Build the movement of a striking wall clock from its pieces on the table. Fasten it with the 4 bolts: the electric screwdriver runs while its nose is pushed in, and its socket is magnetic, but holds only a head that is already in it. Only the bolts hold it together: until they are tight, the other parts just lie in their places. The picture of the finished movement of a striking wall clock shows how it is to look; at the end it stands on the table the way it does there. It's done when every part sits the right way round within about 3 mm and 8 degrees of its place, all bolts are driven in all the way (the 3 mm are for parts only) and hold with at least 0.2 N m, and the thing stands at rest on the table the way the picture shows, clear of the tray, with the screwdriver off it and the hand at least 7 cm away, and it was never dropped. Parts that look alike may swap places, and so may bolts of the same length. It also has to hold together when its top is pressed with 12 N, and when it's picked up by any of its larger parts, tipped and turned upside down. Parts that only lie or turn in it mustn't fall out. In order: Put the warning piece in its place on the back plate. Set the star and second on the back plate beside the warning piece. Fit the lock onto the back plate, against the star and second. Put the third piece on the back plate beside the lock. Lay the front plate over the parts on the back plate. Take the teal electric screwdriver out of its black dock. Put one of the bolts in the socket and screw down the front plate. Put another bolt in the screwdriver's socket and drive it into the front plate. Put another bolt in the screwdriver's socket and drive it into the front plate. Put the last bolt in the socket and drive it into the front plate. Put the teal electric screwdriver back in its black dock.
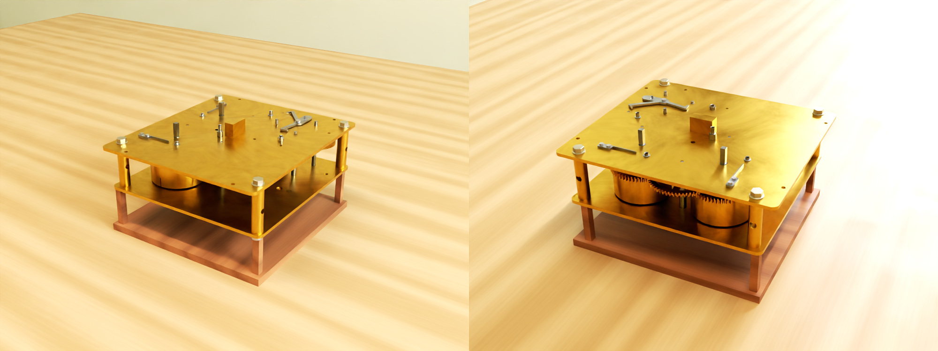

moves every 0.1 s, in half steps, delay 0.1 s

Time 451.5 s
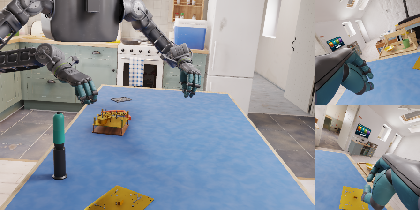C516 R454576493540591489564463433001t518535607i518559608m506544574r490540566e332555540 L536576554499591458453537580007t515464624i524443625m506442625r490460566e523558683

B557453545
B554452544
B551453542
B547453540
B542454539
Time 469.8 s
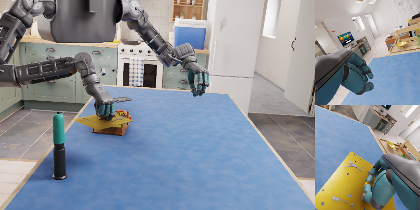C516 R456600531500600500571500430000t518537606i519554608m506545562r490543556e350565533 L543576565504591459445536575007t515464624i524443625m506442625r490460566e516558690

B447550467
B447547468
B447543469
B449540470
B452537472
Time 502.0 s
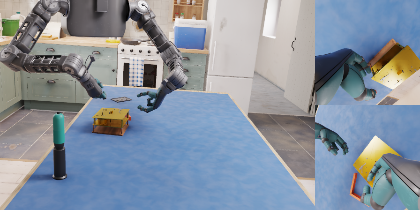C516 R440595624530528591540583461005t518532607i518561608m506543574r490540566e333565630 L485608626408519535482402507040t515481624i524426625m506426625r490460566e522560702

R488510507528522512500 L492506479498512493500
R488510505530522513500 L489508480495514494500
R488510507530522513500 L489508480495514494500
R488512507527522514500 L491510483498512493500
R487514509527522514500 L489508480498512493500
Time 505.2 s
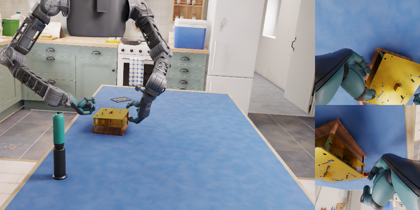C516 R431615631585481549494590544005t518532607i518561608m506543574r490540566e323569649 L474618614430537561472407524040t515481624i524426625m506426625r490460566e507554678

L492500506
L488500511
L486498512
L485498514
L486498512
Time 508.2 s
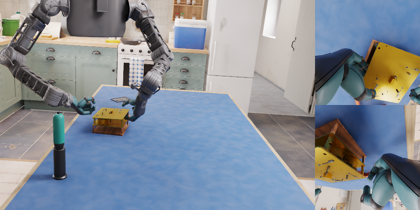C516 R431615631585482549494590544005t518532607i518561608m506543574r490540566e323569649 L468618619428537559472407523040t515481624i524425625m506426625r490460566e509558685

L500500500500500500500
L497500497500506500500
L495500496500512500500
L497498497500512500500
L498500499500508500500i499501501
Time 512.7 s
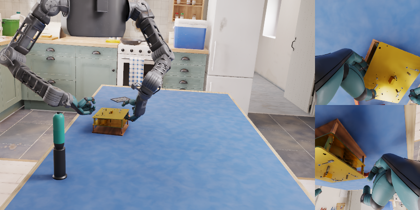C516 R431615631585481549494590544005t518532607i518561608m506543574r490540566e323569649 L468618619427536558472407523041t515481624i524425625m506425625r490460566e510558686

L495498494500512500500
L499498498500508500500
L499500502500500500500
L501500502500492500500i500502500
hold
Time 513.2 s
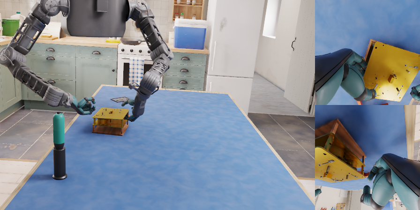C516 R431615630585482549494590544005t518532607i518561608m506543574r490540566e323569649 L467618619432537563473407525041t515481624i524425626m506425625r490460566e509557683

hold
Li500502499
hold
hold
hold
Li499501500
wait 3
L499500502500498500500
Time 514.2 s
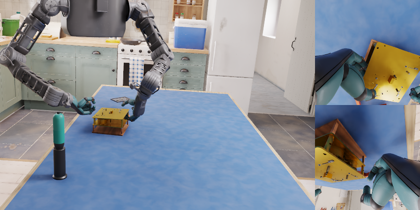C516 R431615630585481549494590544005t518532607i518561608m506543574r490540566e323569649 L467618619430537561472407524041t515481624i523426625m506425625r490460566e509558684

L499500504500496500500
L501500504502494501500
L501500504502494501500
L499502504500498500500i500501501
L496502501500506500500
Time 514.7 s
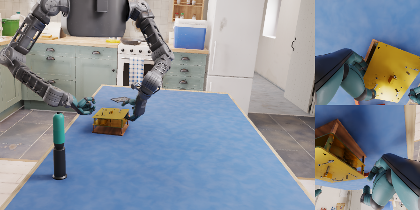C516 R431615630585482549494590544005t518532607i518561608m506543574r490540566e323569649 L468618619428536559472407522041t515481624i523426625m506425625r490460566e510558685

L495500496500512500500
L495498494499512502500
Li501502499
L499500502500498500500
L501500502500494500500
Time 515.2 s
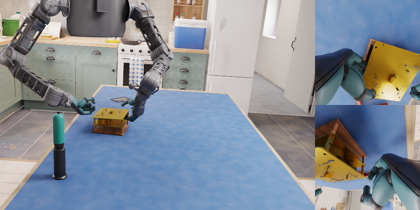C516 R431615630585481549494590544005t518532607i518561608m506543574r490540566e323569649 L467618619431536563474407525041t515481624i524425626m506425626r490460566e508558683

L501500502i500503499m500502499
L500498500500498500500
hold
L500500500i499502500
hold
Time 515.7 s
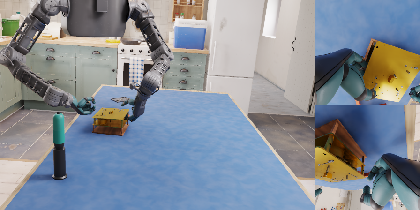C516 R431615630585481549494590544005t518532607i518561608m506543574r490540566e323569649 L467618619430536561473407524041t515481624i525426625m506425625r490460566e509558684

hold
Lm500501500
Li499503500
hold
hold
Lm500502501
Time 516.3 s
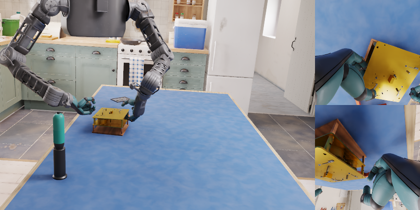C516 R431615630585481549494590544005t518532607i518561608m506543574r490540566e323569649 L467618619430536561473407524041t515481624i523426625m506425625r490460566e509558684

hold
L501500498
L503500497i500502500
L504498495m500501499
L509498492
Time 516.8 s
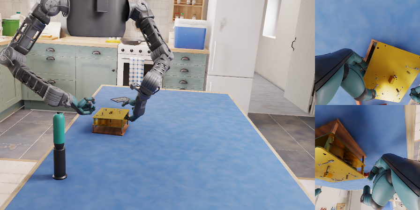C516 R431615631585481549494590544005t518532607i518561608m506543574r490540566e323569649 L468618619430536561473407524039t515481624i523427626m506427626r490460566e509558684

L514500489i501500500m500499499
L520502483i500498500
L523500480i500498500
L524500476
L525500478
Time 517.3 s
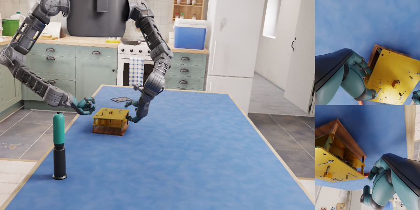C516 R431615630585481549494590544005t518532607i518561608m506543574r490540566e323569649 L473618614430536561473407524040t515481624i523426626m506426625r490460566e507555679

L520500483
L514500488
L506500493
hold
hold
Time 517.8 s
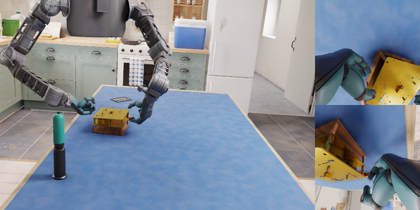C516 R431615631585481549494590544005t518532607i518561608m506543574r490540566e323569649 L476618611430536561473407524040t515481624i523426626m506426625r490460566e506552676

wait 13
L503502497496500499500
L507506492492502498500
L511510484485504494500
L513514477478508489500
L520518468472510488500
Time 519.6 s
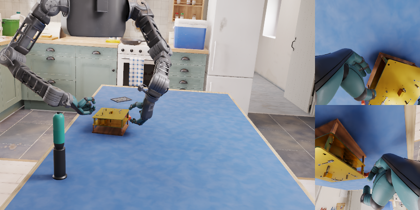C516 R431615631585481549494590544005t518532607i518561608m506543574r490540566e323569649 L477619610431541560471409529040t515481624i523426626m506426625r490460566e507552676

L524520461469510486500
L527518460467510486500
L526518462467512484500
L525516464467514484500e515496506
L526514462467514484500
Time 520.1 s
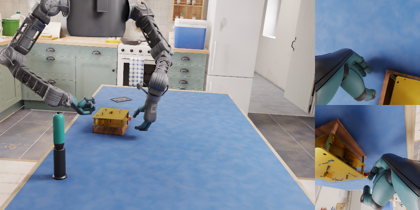C516 R431615631585481549494590544005t518532607i518561608m506543574r490540566e323569649 L484625600444564552465425556040t515481624i523426626m506426625r490460566e508552677

L528510460469516485500
L528510460470516483500
L524508461470518483500
L523506463470518483500
L522502463472518483500
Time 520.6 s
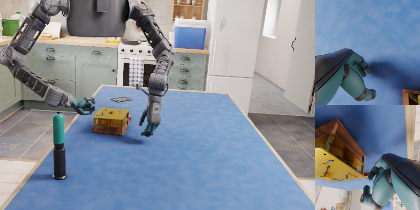C516 R431615630585481549494590544005t518532607i518561608m506543574r490540566e323569649 L492628589462584538466449579040t515481624i523426626m506426625r490460566e511551678

L522500463472520483500
L520498462472520483500
L519496464472520483500
L515494465474520484500
L512492466474522482500
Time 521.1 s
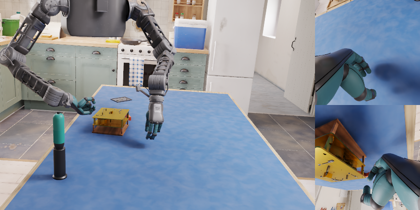C516 R431615631585481549494590544005t518532607i518561608m506543574r490540566e323569649 L498629578481596520476476594040t515481624i523426626m506426625r490460566e512551679

L512488468474522482500
L514486469474522482500
L511486470474522482500
L507484471474522482500
L502484473474524482500
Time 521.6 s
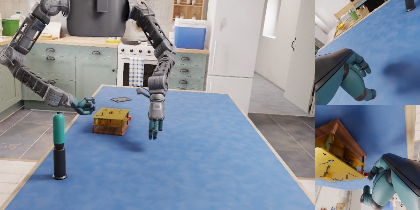C516 R431615630585481549494590544005t518532607i518561608m506543574r490540566e323569649 L502625568501600496496504600040t515481624i523426626m506426625r490460566e513551680

L501484475476524482500
L501484477476524482500e512496503
L498482479476524482500
L496480480476524482500
L491480481476524482500
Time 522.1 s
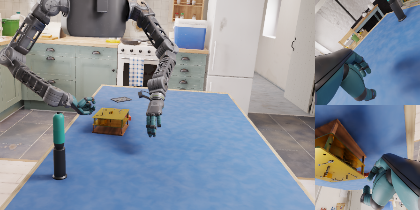C516 R431615630585482549494590544005t518532607i518561608m506543574r490540566e323569648 L503621562513596475517523596040t515481624i523426626m506426625r490460566e515551681

L489480482476524482500
L486480485478524483500
L485480487478524483500
L483478489476526482500
L479480492476526482500
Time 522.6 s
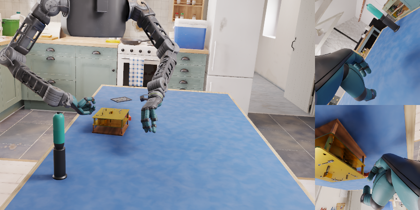C516 R431615631585482549494590544005t518532607i518561608m506543574r490540566e323569648 L500615556520585452542537583040t515481624i523426626m506426625r490460566e516551682

L476482495478526483500
L476484497478526483500
L476482497477526485500
L475484501477526485500
L472482504477526485500
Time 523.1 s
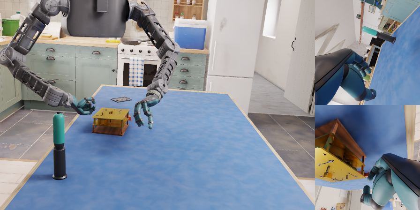C516 R431615631585481549494590544005t518532607i518561608m506543574r490540566e323569648 L493609554517568429568544559040t515481624i523426626m506426625r490460566e517551683

L469484507477526485500
L467484511477526485500
L469486514477526485500
L470486516477528487500
L470486518477528487500
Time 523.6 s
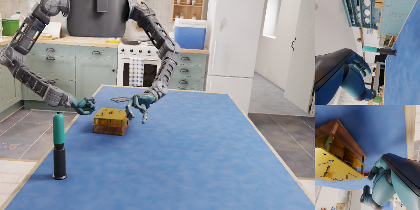C516 R431615631585481549494590544005t518532607i518561608m506543574r490540566e323569648 L485604556508552415584543534040t515481624i523426626m506426625r490460566e518551684

L468486522477528487500
L463490525477528487500
L463494527478528489500
L464496529478530489500
L465494533478530489500
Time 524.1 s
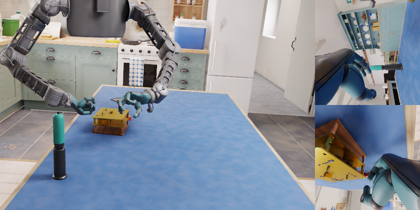C516 R431615631585481549494590544005t518532607i518561608m506543574r490540566e323569648 L476601561490533406593536503040t515481624i523426626m506426625r490460566e518552684

L466494538478530491500
L467496542478530491500
L470498545477530493500
L473500548477530493500
L474502553479532494500
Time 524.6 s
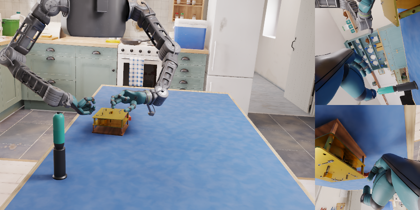C516 R431615631585481549494590544005t518532607i518561608m506543574r490540566e323569648 L466599572466515407592525471040t515481624i523426626m506426625r490460566e518552685

L475504555478532496500
L477504556478532496500
L476506560480532498500
L479506565482532499500
L482508568481534501500
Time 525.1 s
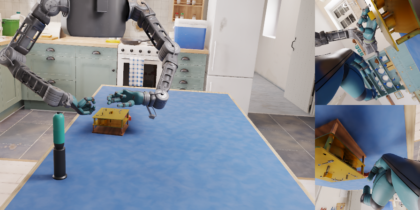C516 R431615631585482549494590544005t518532607i518561608m506543574r490540566e323569648 L458599587442499419581512442040t515481624i523426626m506426625r490460566e518553685

L488508569481534501500
L490508570480534503500
L493510571482534503500
L498512570484534504500e492498491
L501510565486532504500
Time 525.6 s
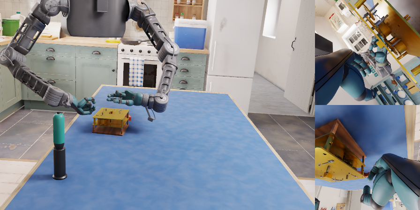C516 R431615631585481549494590544005t518532607i518561608m506543574r490540566e323569648 L454601606420486441559501419040t515481624i523426626m506426625r490460566e517554686

L502508557488528505500
L500508542493520504500
L500504527495514503500
L500502513
hold
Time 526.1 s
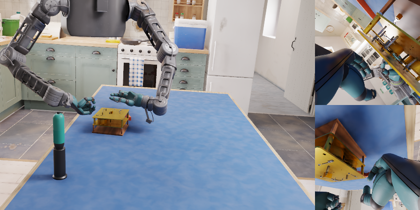C516 R431615631585481549494590544005t518532607i518561608m506543574r490540566e323569649 L454603621410478462540495409040t515481624i523426626m506426625r490460566e516554685

hold
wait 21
R500496500 L499498498
R500486500 L496492493501498502500
R499476496496500499500 L490482485506492508500
R497468489492498498500 L483472474511488514500
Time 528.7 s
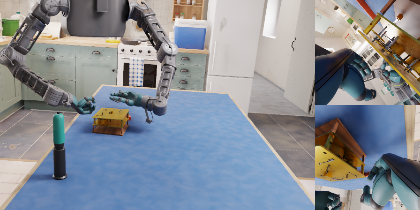C516 R431613630585482549494590544005t518532607i518561608m506543574r490540566e322568648 L454602620411478461541496409040t515481624i523426626m506426625r490460566e515554685

R493464481487496496500 L479464467514484517500
R492464471478494496500 L476456462518480518500
R490470464471494493500 L479454458521478521500
R490476457467492490500 L483458458523478521500
R488482455467492490500 L488460457525480522500
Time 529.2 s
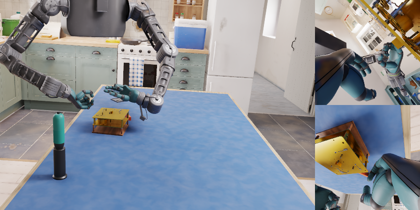C516 R429605625583487555496596529005t518532607i518561608m506543574r490540566e319565645 L449592611421472445553514416040t515481624i523426626m506426625r490460566e515556687

R491484453467492492500 L498462458527482521500
R493486454467490492500 L506464458527482521500
R493486454465490492500 L509464461527484521500e510500509
R492488456464490494500 L513464462530486519500
R494488457466490494500 L519466466530486519500
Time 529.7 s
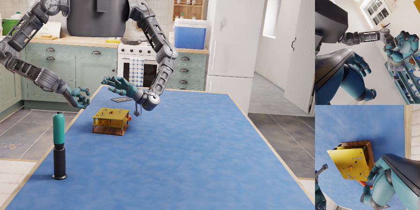C516 R426601612576500565504600495005t518532607i518561608m506543574r490540566e317561639 L450581598438475425560547435040t515481624i523426626m506426625r490460566e517557690

R494488457466490494500 L524468469530486519500
R494488458466490494500 L525470472530486517500
R495488461466490496500 L529470473532488518500
R497488462466490496500 L533472474532490518500
R499486462466488496500 L537474475532490518500
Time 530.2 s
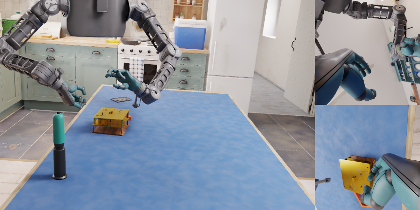C516 R424599602571516569510594468005t518532607i518561608m506543574r490540566e317559636 L456574590450488414557570457040t515481624i523426626m506426625r490460566e521557695

R499484460466488496500 L538478478533488516500
R501484463466488496500 L541478481533488516500
R502484465466490496500 L544482484533490516500
R504484466465490498500 L546482486531490515500
R503484468467488499500 L547484489533490514500
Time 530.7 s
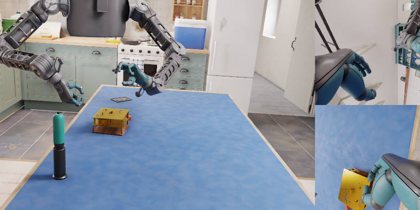C516 R424596592565535568518579442005t518532607i518561608m506543574r490540566e317556632 L467569584459508409548587486040t515481624i523426626m506426625r490460566e527555701

R505484470467488499500 L550488494533490514500e534476527
R507484471467490499500 L553486497533490514500
R509486471465490500500 L552488499533488514500
R508486473465488500500 L550488500533488514500
R507484475466488500500 L551492503533488514500
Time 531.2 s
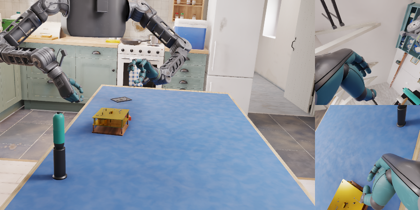C516 R425592584558555560526558422005t518532607i518561608m506543574r490540566e317555629 L480566582465530411535592517040t515481624i523426626m506426625r490460566e535549709

R509484476466490500500 L555492506532486512500
R511482476464490502500 L555496510532486512500
R511482478466490502500 L554498514532484512500
R511480478466490502500 L554498516533484510500
R510482480466490502500 L552500522533482510500
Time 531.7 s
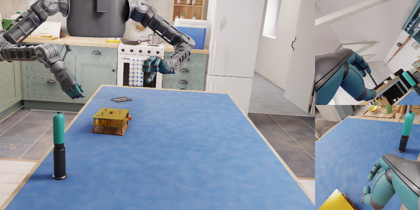C516 R428589577552572545534531411005t518532607i518561608m506543574r490540566e318553627 L494566585470552420521585548040t515481624i523426626m506426625r490460566e540545718

R512480481465490504500 L551500524531482509500
R511480483465490504500 L550506527531480509500
R512478481465490504500 L550506529529478509500
R509480484465490504500 L549512533529476509500
R511478484465492504500 L546512535529476507500
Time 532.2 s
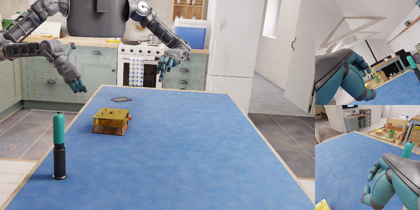C516 R430584571546585525542504409005t518532607i518561608m506543574r490540566e318553625 L508567592477571433503569572040t515481624i523426626m506426625r490460566e535554730

R513478485465492504500 L543512538527474506500
R513478485465492506500 L538514541526472504500
R513482485465492506500 L533518543526470504500
R512484487467492507500 L531520545524472503500
R511486491469494505500 L527522543520474504500
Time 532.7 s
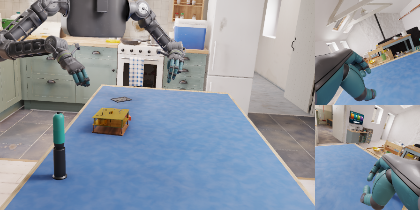C516 R433578565540591497550475417005t518532607i518561608m506543574r490540566e320553625 L520572604488586450478547586040t515481624i523426626m506426625r490460566e527561738

R509488492475496505500 L520520537514478502500
R506492495482496503500 L513514527510484501500
R503494497489498501500 L508508515508492500500
L503504505504496499500
hold
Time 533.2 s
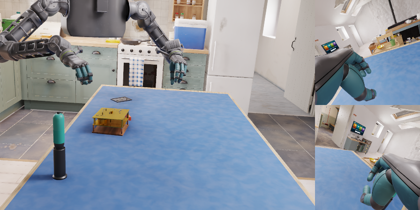C516 R435576563538591483554463424005t518532607i518561608m506543574r490540566e321554625 L524576612493590458465537586040t515481624i523426626m506426625r490460566e525563741

L498500499
hold
hold
B500499502
B502498510
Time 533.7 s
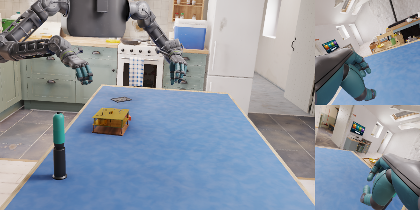C516 R435576563538591483553463424005t518532607i518561608m506543574r490540566e321554626 L524576612494591458464537586040t515481624i523426626m506426625r490460566e525563741

B505498521
B508496533
B510494544
B512492555
B514490563
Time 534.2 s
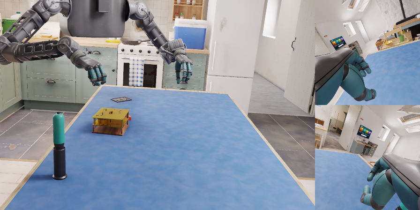C516 R451576562539591487561463430005t518532607i518561608m506543574r490540566e328554614 L534576621499591458455537581040t515481624i523426626m506426625r490460566e521563748

B516488570
B516487575
B516485579
B515484580
B515483580
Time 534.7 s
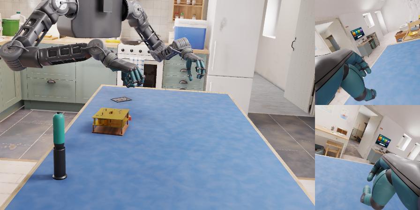C516 R491576568542591499579463451005t518532607i518561608m506543574r490540566e361554580 L553576648511591459433537565040t515481624i523426626m506426625r490460566e502563767

B513483578
B511483574
B509484567
B508486560
B506488551
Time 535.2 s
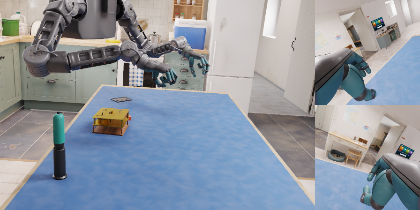C516 R518576580541591509589463472005t518532607i518561608m506543574r490540566e387554562 L560576673520591463420537547040t515481624i523426626m506426625r490460566e484563776

B504490541
B503492530
B502495518
hold
R500500500
